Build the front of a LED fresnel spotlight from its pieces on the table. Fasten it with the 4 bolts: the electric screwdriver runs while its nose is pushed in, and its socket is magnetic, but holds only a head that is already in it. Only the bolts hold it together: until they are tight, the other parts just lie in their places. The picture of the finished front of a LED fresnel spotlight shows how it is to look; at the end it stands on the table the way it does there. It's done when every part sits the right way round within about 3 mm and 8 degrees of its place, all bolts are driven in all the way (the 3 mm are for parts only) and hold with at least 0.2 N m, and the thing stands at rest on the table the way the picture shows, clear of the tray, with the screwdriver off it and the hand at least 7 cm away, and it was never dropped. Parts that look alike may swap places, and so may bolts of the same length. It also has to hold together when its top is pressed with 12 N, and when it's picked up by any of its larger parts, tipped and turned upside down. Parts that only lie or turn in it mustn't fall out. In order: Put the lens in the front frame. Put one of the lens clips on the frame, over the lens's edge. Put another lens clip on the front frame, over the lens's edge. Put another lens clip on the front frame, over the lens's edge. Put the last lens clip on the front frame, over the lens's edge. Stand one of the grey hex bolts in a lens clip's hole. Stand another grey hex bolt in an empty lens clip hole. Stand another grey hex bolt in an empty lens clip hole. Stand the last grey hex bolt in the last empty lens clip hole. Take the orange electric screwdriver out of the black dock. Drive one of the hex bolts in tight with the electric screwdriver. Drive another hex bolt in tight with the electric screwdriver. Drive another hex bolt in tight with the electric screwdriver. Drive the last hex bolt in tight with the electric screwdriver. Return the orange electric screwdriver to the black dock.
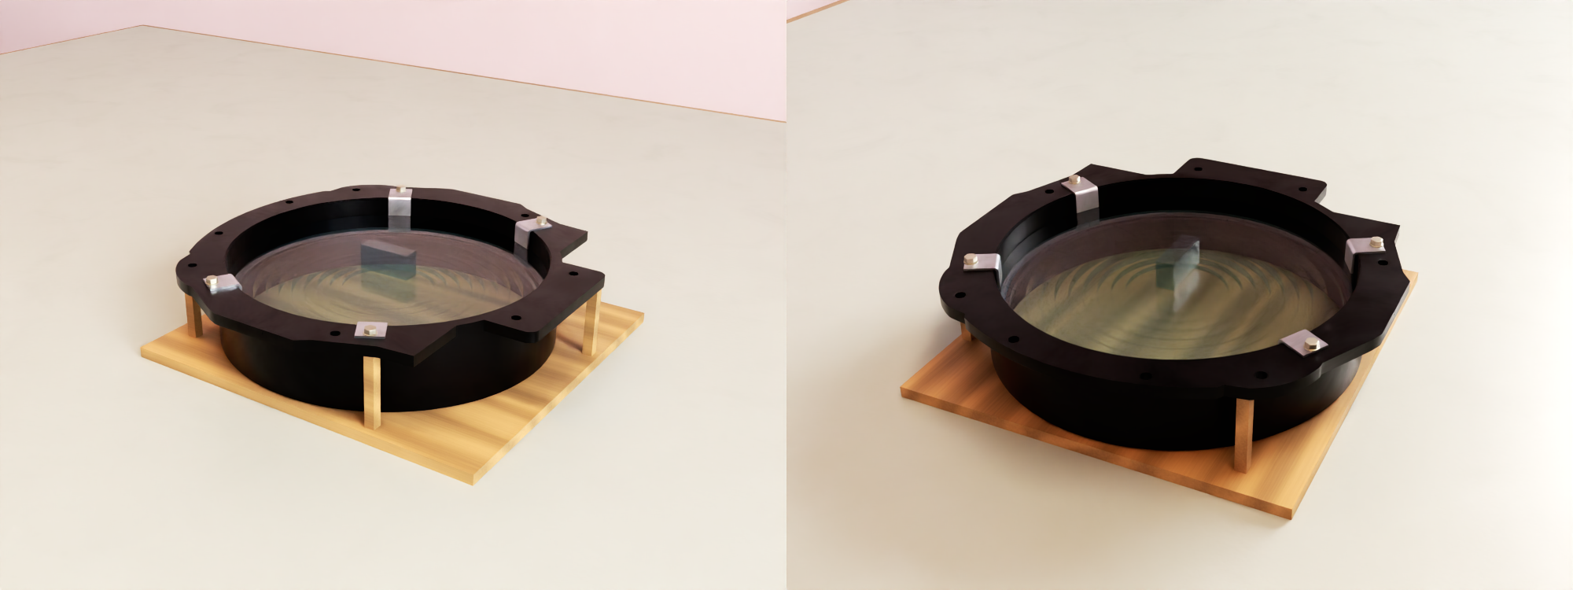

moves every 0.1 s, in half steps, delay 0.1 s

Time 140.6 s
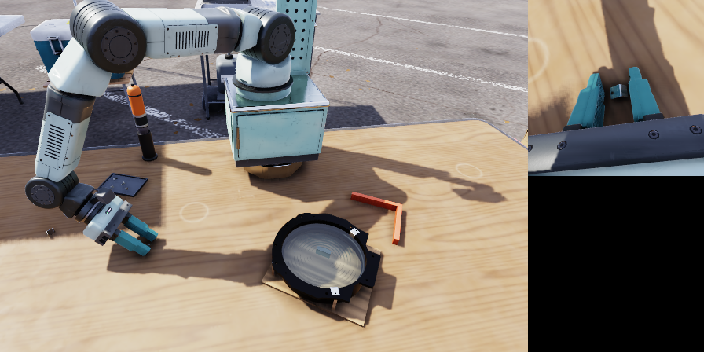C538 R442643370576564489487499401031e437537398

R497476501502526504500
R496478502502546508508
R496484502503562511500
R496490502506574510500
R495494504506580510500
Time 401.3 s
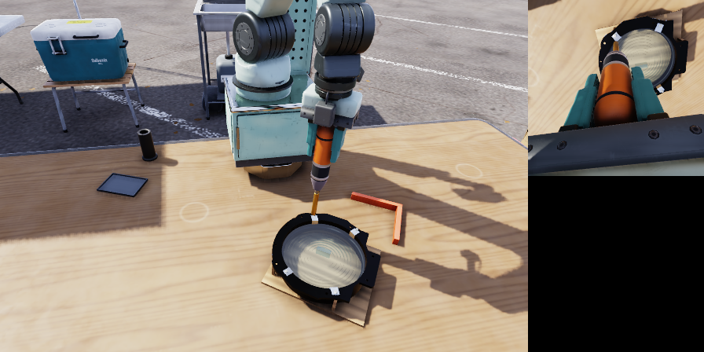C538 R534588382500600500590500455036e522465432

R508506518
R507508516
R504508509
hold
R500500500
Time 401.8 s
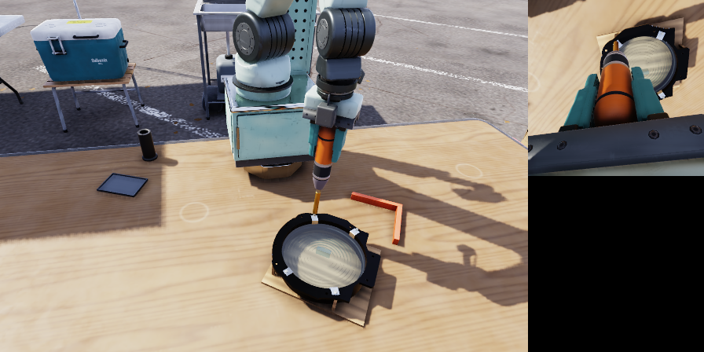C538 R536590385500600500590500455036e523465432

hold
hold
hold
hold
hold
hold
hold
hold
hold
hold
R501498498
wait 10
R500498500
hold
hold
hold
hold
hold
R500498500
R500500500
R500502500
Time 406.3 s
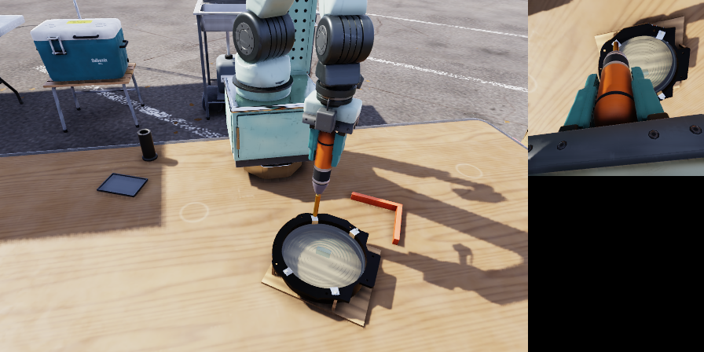C538 R536592385500600499590499455036e524466430

R501506503
hold
hold
R501508503
hold
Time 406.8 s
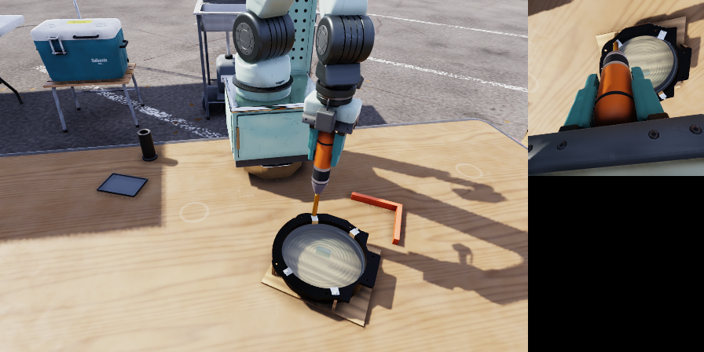C538 R536592385500600500590500456036e524466430

R501506503
hold
R501506503
hold
hold
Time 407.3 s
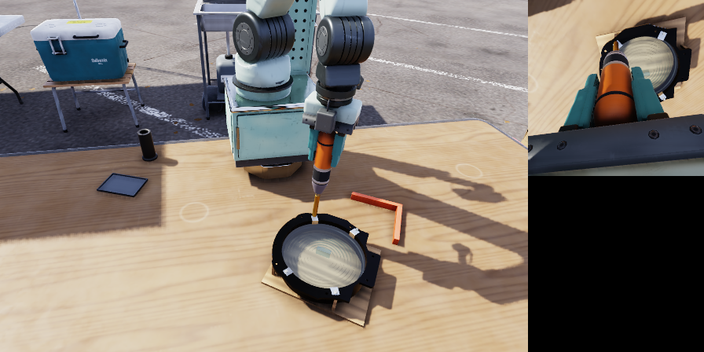C538 R536592385500600499590500456036e525466430

R500506500
hold
R501506503
R501506503
hold
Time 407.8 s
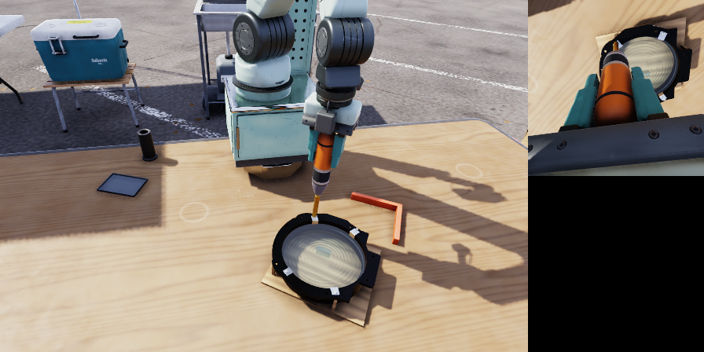C538 R536593385500600500590500456036e525466429

hold
R501508503
hold
hold
hold
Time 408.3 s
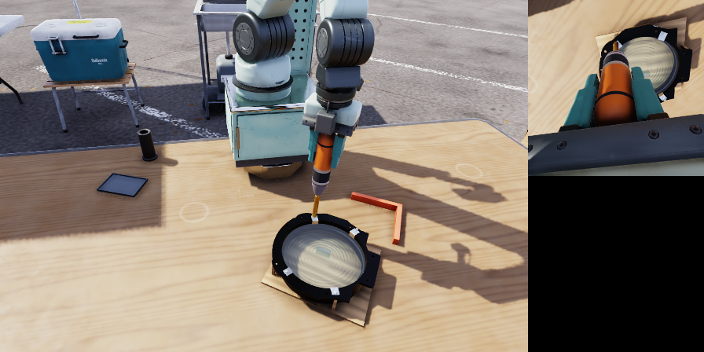C538 R536593385500600499590500456036e525467429

hold
hold
hold
hold
hold
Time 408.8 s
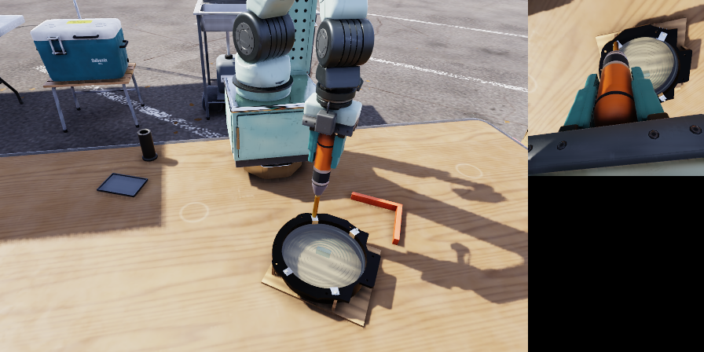C538 R536593385500600499590500456036e525467429

hold
R500506500
hold
R501508503
R501508503
R501506503
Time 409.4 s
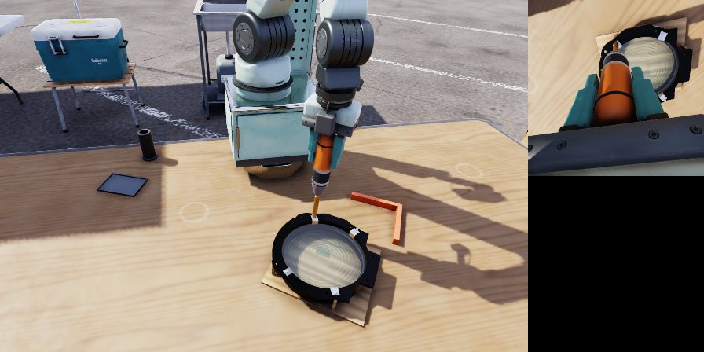C538 R536593385500600500590500456036e525467429

hold
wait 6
Re486502485
R501500503e483500490
R499492502
R503474499
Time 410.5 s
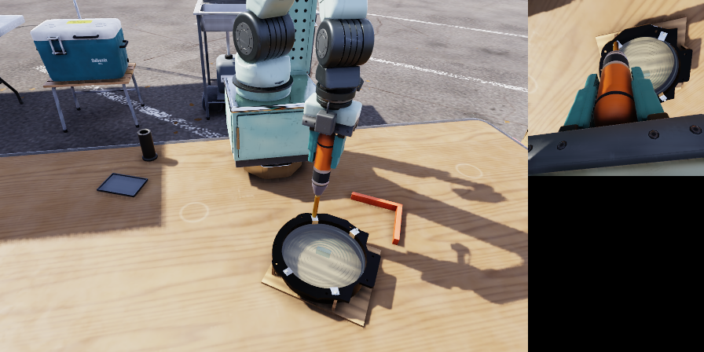C538 R536593385500600500590500456036e524466429

R509458496
R532446481
R555450465
R573468452
R578488452
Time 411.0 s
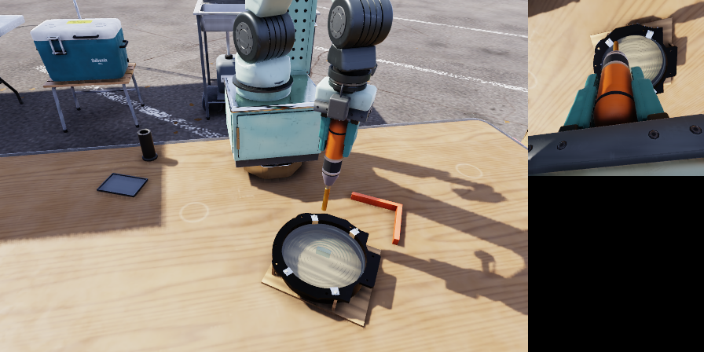C538 R542583381500600500590500455036e522465433

R570510459
R552524470
R532528481
R517522491
R504512498
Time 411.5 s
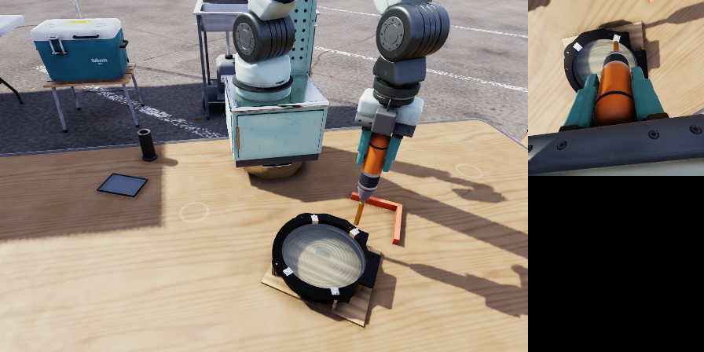C538 R557586373500600500590500456036e531470424

R500504500
hold
R500498500
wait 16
R501498503
R503500506
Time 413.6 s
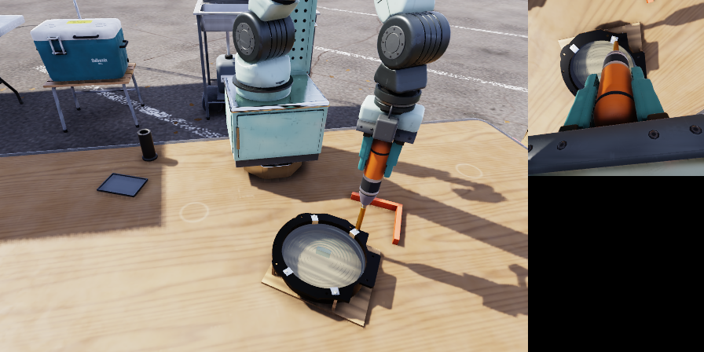C538 R558588372500600500590500456036e532471423

R504504509
R505506512
R502506508
R501504503
hold
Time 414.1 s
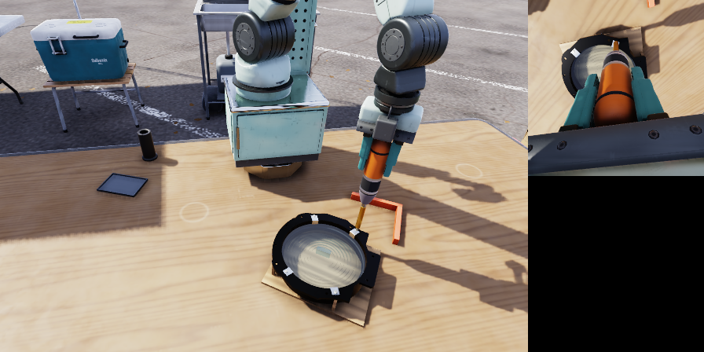C538 R558590374500600500590500456036e533471424

hold
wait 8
R500500500
R500504500
R500508500
R500510500
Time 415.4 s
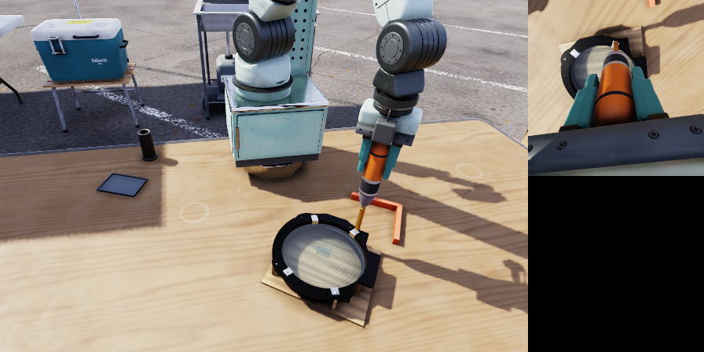C538 R558591374500600500590500455036e533472423

R500510500
hold
hold
R501506503
hold
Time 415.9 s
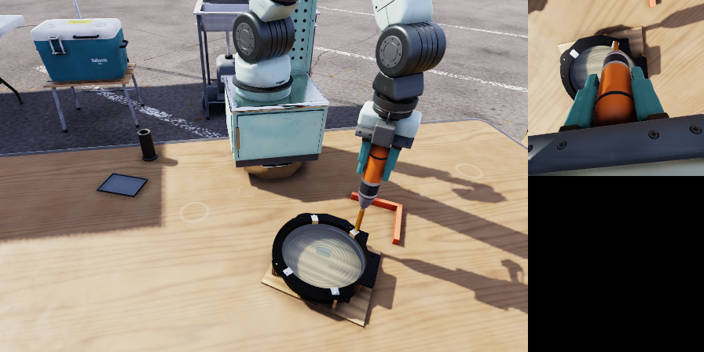C538 R558592374500600500590500455036e534472422

hold
R500506500
hold
hold
R502506501
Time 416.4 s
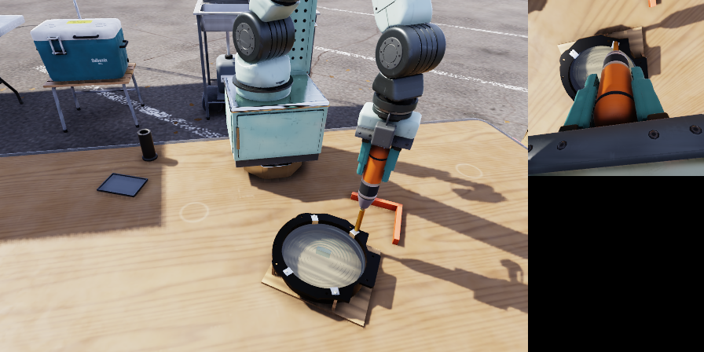C538 R558592374500600500590500455036e534472422

R502508501
hold
R499506502
R499506502
hold
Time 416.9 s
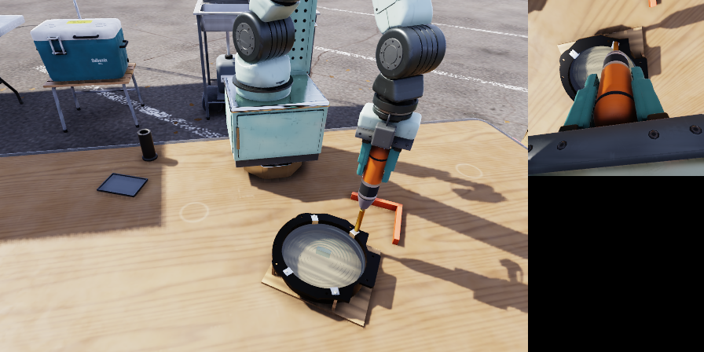C538 R558593374500600500590500456036e535472422

R502508501
hold
hold
R499506502
hold
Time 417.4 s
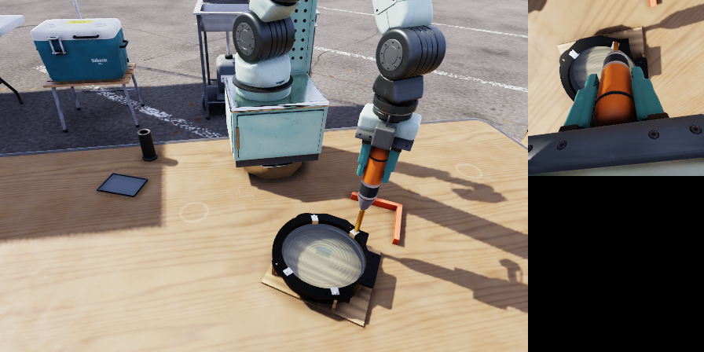C538 R559593374500600500590500455036e535473422

R499508502
hold
hold
hold
hold
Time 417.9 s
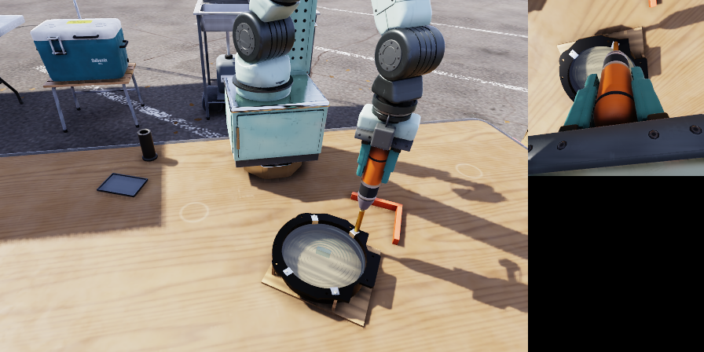C538 R558593374500600500590500456036e535473421

hold
R501508503
hold
hold
hold
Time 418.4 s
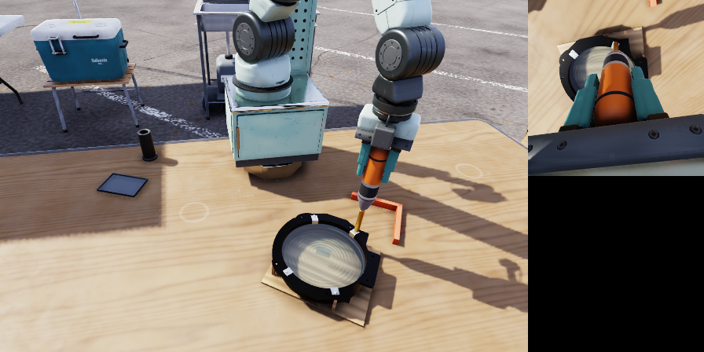C538 R558593374500600500590500456036e535473422

hold
hold
hold
hold
hold
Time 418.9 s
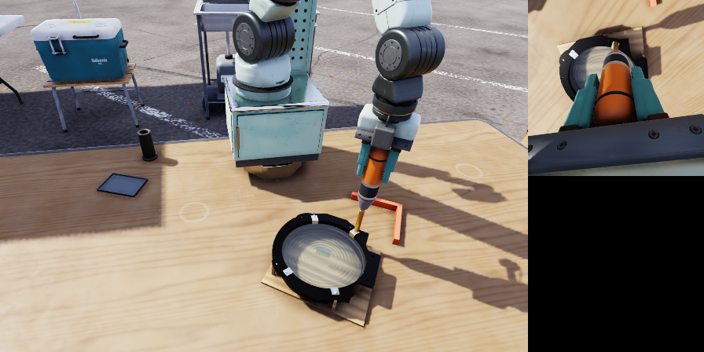C538 R558593374500600500590500456036e535473422

hold
R500504500
R500496500
R499480497
R495462493
R485448473
R474446446
